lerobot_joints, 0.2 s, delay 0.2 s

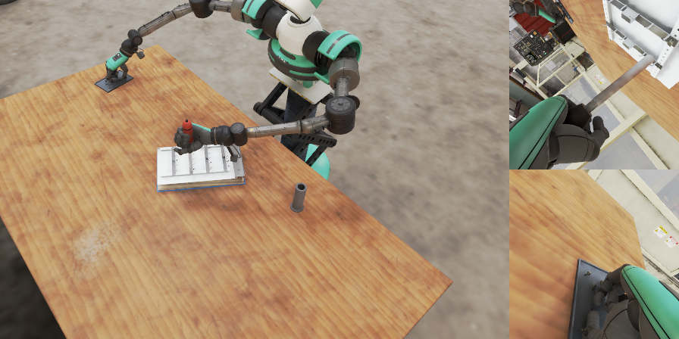R joints 86 72 -94 62 99 -28 -9, 599 -586 1, 8 -4 -100, 99 -11 8, 2, tips 17 35 106, 18 59 108, 6 43 74, -10 41 66, -21 39 59. L joints 99 46 -99 85 8 4 -13, 738 109 192, 99 -10 -12, 12 98 16, 0, tips 35 -63 103, 20 -37 68, 5 -36 69, -9 -32 64, -22 -30 63. Torso joints 179. Base. Camera 1183 938 1115, -48 -48 -74, -75 66 6
{"right_j1.pos": 85.7, "right_j2.pos": 72.5, "right_j3.pos": -94.2, "right_j4.pos": 61.7, "right_j5.pos": 99.4, "right_j6.pos": -28.3, "right_j7.pos": -8.7, "right_grip.pos": 2, "right_thumb_x.pos": 17.3, "right_thumb_y.pos": 34.6, "right_thumb_z.pos": 106.0, "right_index_x.pos": 18.2, "right_index_y.pos": 58.9, "right_index_z.pos": 107.6, "right_middle_x.pos": 6.2, "right_middle_y.pos": 43.4, "right_middle_z.pos": 74.4, "right_ring_x.pos": -9.8, "right_ring_y.pos": 40.6, "right_ring_z.pos": 65.7, "right_little_x.pos": -21.3, "right_little_y.pos": 39.4, "right_little_z.pos": 59.5, "left_j1.pos": 98.9, "left_j2.pos": 46.0, "left_j3.pos": -99.2, "left_j4.pos": 85.3, "left_j5.pos": 8.3, "left_j6.pos": 3.6, "left_j7.pos": -13.4, "left_grip.pos": 0, "left_thumb_x.pos": 35.4, "left_thumb_y.pos": -63.1, "left_thumb_z.pos": 103.3, "left_index_x.pos": 19.9, "left_index_y.pos": -36.9, "left_index_z.pos": 68.1, "left_middle_x.pos": 5.5, "left_middle_y.pos": -35.7, "left_middle_z.pos": 68.8, "left_ring_x.pos": -9.1, "left_ring_y.pos": -31.5, "left_ring_z.pos": 64.2, "left_little_x.pos": -21.7, "left_little_y.pos": -30.2, "left_little_z.pos": 62.5, "t1.pos": 178.5, "forward.pos": 0.0, "left.pos": 0.0, "turn_left.pos": 0.0}

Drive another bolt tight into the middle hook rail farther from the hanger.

{"right_j1.pos": 85.3, "right_j2.pos": 72.2, "right_j3.pos": -94.1, "right_j4.pos": 61.1, "right_j5.pos": 100.0, "right_j6.pos": -28.1, "right_j7.pos": -9.4, "right_grip.pos": 1, "right_thumb_x.pos": 17.3, "right_thumb_y.pos": 36.5, "right_thumb_z.pos": 106.0, "right_index_x.pos": 18.2, "right_index_y.pos": 56.9, "right_index_z.pos": 107.6, "right_middle_x.pos": 6.1, "right_middle_y.pos": 43.4, "right_middle_z.pos": 74.2, "right_ring_x.pos": -9.8, "right_ring_y.pos": 40.6, "right_ring_z.pos": 65.4, "right_little_x.pos": -21.3, "right_little_y.pos": 39.0, "right_little_z.pos": 59.2, "left_j1.pos": 99.5, "left_j2.pos": 45.9, "left_j3.pos": -99.8, "left_j4.pos": 85.3, "left_j5.pos": 8.5, "left_j6.pos": 3.6, "left_j7.pos": -13.0, "left_grip.pos": 0, "left_thumb_x.pos": 34.7, "left_thumb_y.pos": -65.3, "left_thumb_z.pos": 102.1, "left_index_x.pos": 20.1, "left_index_y.pos": -45.9, "left_index_z.pos": 57.1, "left_middle_x.pos": 5.1, "left_middle_y.pos": -45.6, "left_middle_z.pos": 56.7, "left_ring_x.pos": -10.3, "left_ring_y.pos": -41.6, "left_ring_z.pos": 53.9, "left_little_x.pos": -21.6, "left_little_y.pos": -39.0, "left_little_z.pos": 47.8, "t1.pos": 178.6, "forward.pos": 0.0, "left.pos": 0.0, "turn_left.pos": 0.0}
